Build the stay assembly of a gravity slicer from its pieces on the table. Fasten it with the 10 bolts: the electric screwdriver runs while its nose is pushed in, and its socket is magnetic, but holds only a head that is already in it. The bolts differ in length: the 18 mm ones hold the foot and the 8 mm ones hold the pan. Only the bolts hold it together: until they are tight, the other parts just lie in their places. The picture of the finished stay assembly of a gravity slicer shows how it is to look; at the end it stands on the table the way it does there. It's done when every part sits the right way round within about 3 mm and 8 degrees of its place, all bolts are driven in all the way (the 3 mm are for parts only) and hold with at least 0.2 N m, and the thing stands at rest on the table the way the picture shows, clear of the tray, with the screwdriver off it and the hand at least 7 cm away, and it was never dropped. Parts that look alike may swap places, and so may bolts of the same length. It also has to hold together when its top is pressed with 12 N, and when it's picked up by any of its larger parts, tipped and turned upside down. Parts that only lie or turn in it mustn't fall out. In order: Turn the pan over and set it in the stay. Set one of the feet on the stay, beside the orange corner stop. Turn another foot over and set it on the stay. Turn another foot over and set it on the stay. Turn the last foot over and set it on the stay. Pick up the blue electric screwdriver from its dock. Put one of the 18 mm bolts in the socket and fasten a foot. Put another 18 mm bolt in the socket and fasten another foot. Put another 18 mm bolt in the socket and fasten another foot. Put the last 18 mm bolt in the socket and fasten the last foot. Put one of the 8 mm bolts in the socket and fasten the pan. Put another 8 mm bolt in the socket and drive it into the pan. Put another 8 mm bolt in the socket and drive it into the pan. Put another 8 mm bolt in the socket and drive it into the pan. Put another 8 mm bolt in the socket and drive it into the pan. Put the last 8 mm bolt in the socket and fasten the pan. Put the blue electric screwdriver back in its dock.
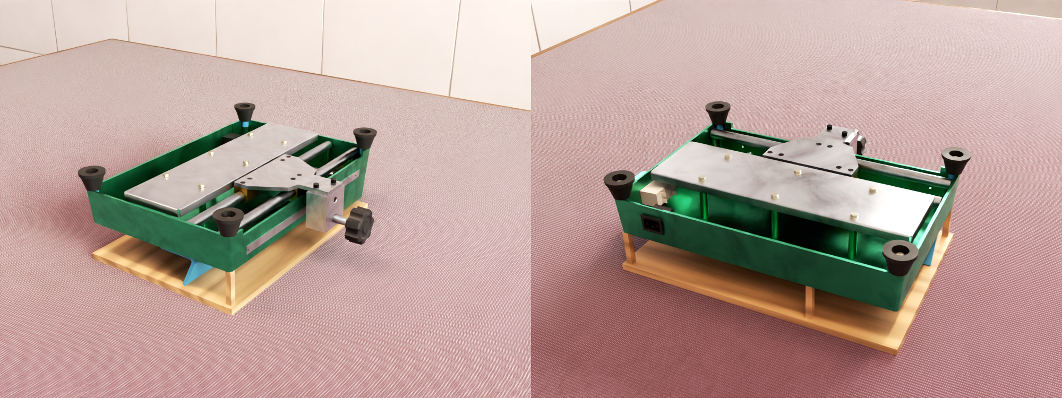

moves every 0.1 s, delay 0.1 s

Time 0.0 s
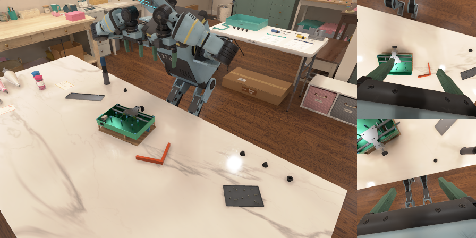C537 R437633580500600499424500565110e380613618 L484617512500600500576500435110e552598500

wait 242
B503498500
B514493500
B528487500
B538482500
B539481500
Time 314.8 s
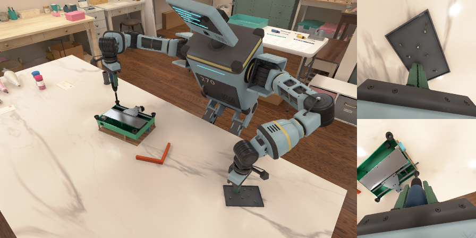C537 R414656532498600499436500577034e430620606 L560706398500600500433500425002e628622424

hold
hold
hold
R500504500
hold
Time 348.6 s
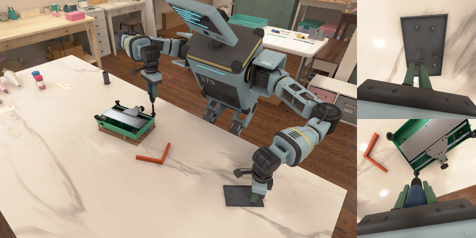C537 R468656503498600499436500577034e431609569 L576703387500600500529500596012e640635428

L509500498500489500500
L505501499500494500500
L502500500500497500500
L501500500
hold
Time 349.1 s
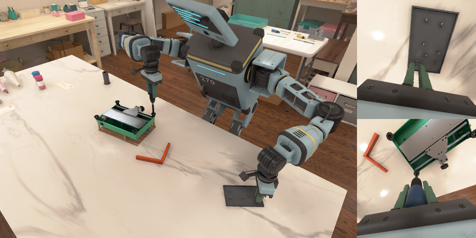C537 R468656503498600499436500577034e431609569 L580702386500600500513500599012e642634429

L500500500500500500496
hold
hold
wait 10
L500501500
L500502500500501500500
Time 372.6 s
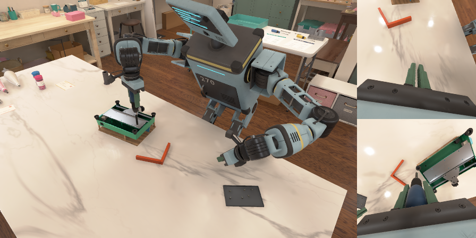C537 R452646467499600499437500577034e443605542 L547683419460579547581507558007e638637427

R497505500 L538505458480503485500
L536507460481504485500
L533516463481504484500
L529525466482504485500
L521531476486503488500
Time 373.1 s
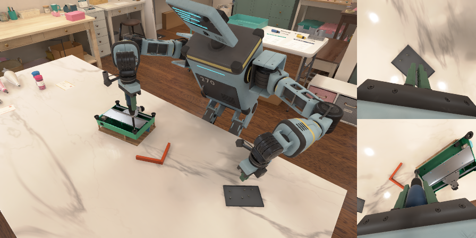C537 R449649467499600499437500577034e442607543 L567688396487598515586504551007e640633428

L512532487491502492500
L505526495495501496500e497503499
L501518499
L500508500
hold
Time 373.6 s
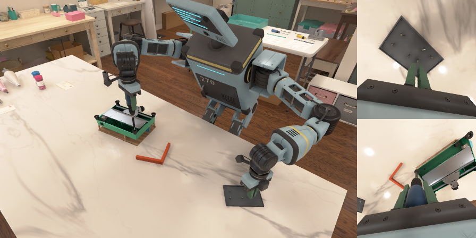C537 R449649467499600499437500577034e442607543 L573701388500600500588500548007e639635428

hold
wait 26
L500501500
R500501500 L500502500500501500500
R500503501 L500503500
R500506501 L501505500500501500500
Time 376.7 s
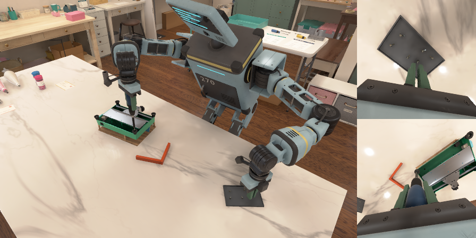C537 R449650467499600499437500577034e442607543 L574703388500600500588500547007e639636428

R500506501 L501506500
R500505501 L501506500500501500500
R500504501 L501505500
L500504500
R500501500 L500503500
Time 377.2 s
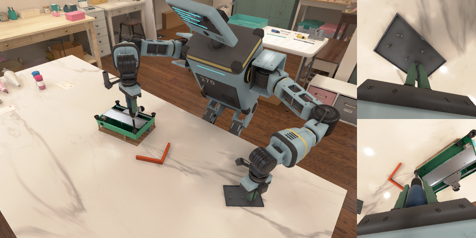C537 R449653467499600499437500577034e441609544 L574705388500600500589500546007e638637428

hold
hold
hold
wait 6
R500499500
R500497500
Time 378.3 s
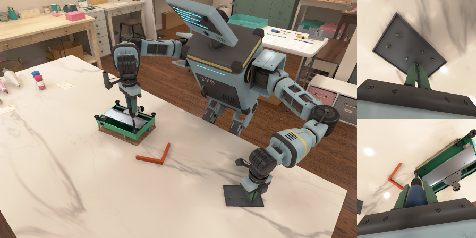C537 R449653467499600498437500577034e441609544 L574706388500600500589500546007e638637428

hold
R500497500
hold
R499500500
R500501500
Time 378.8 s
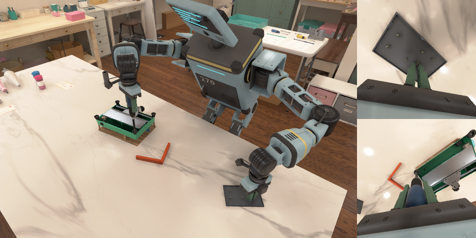C537 R449652467499600499437500577034e442608544 L574706388500600500589500546007e638637428

R500501500
R500501500
R500501501
hold
hold
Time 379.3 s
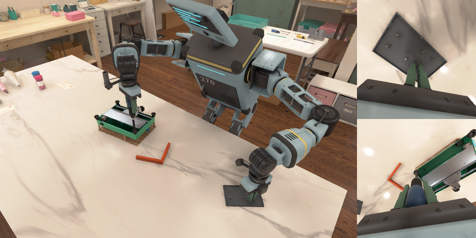C537 R449653467499600499437500577034e441609544 L574706388500600500589500546007e638637428

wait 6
R501500499
R501501499
R500503499
R500504499
R500503499
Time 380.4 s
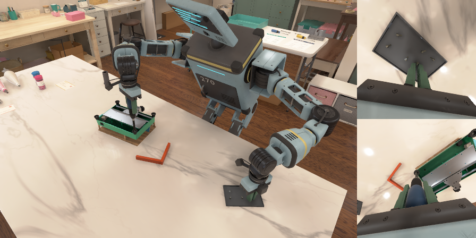C537 R449654467499600499437500577034e441609544 L574706388500600500589500546007e638637428

R500502500
hold
hold
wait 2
R500500499
R499500499
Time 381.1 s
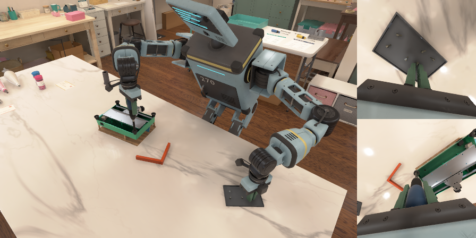C537 R449656467499600499437500577034e441610544 L574706388500600500589500546007e638637428

R500500499
R501499500
R502499500
hold
R501499501
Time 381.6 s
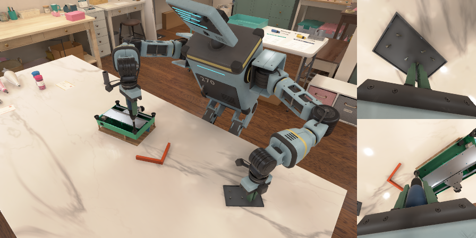C537 R449656467499600499437500577034e441610543 L574706388500600500589500546007e638637428

R500499502
R498499501
R498499500500500499500
hold
R500499499
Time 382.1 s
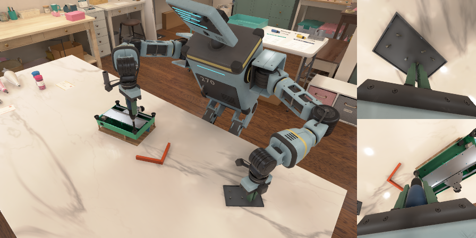C537 R449656467499600498437501577034e441610544 L574706388500600500589500546007e638637428

R501500499
hold
R501500500
hold
hold
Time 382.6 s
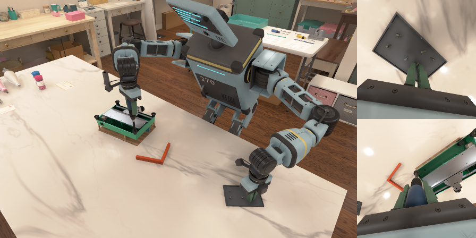C537 R449656467499600499437500577034e441610544 L574706388500600500589500546007e638637428

hold
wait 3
L500501500500500500493
hold
hold
hold
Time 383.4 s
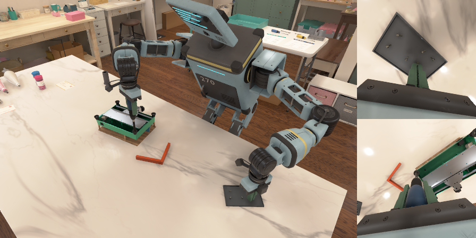C537 R449656467499600499437500577034e441610544 L574706388500600500589500546002e638637428

R500501500e500497501
R500502500
R500503500
hold
R500503500
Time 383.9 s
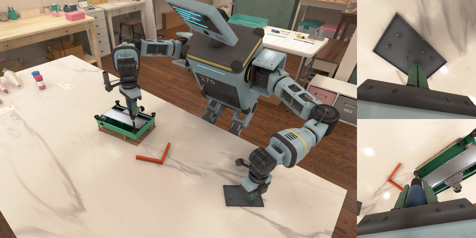C537 R449656467499600498437501577034e441609544 L574706388500600500589500546002e638637428

hold
R501504499
hold
hold
hold
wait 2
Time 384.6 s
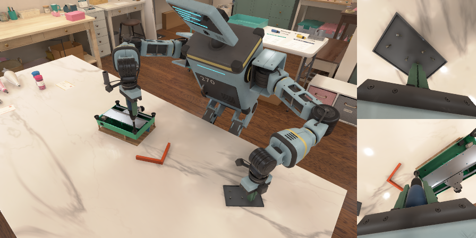C537 R449656467499600499437500577034e441609544 L574706388500600500589500546002e638637428

R500504500
hold
hold
hold
hold
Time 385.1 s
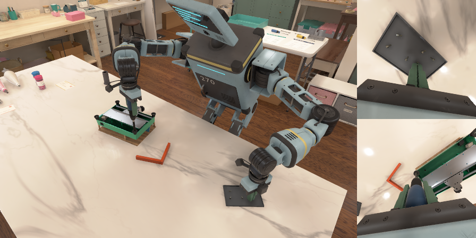C537 R449656467499600499437500577034e441610544 L574706388500600500589500546002e638637428

hold
hold
hold
hold
hold
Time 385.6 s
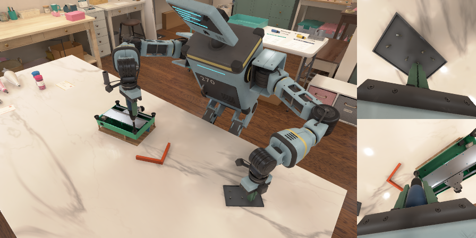C537 R449656467499600499437500577034e441610544 L574706388500600500589500546002e638637428

R501504500
R501505500
hold
hold
R500504500
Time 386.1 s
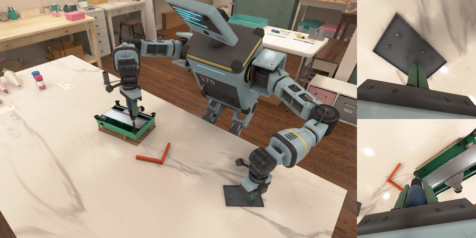C537 R449657467498600498437500577034e441610544 L574706388500600500589500546002e638637428

hold
hold
R500504499
hold
hold
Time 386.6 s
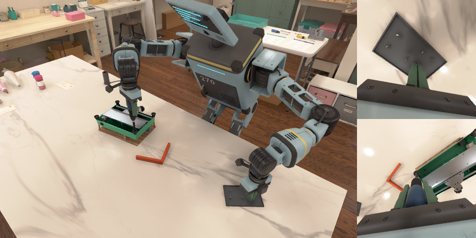C537 R449657467499600498437500577034e441610544 L574706388500600500589500546002e638637428

hold
R501504500
hold
hold
R500504500
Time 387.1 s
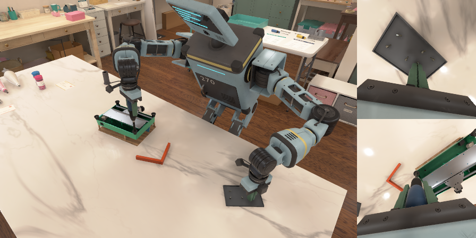C537 R449657467498600498437500577034e441610544 L574706388500600500589500546002e638637428

hold
hold
R501504500
R501505500
R500505500
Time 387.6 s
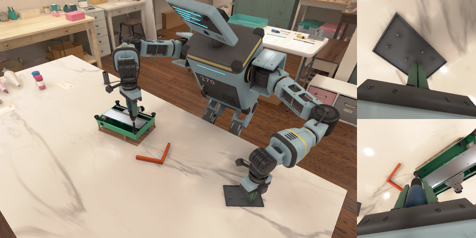C537 R449657467499600498437500577034e441610544 L574706388500600500589500546002e638637428

hold
R500505500
hold
hold
R500505500
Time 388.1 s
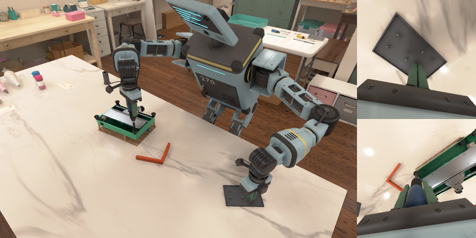C537 R449658467499600498437501577034e441610544 L574706388500600500589500546002e638637428

hold
hold
hold
R500505499
hold
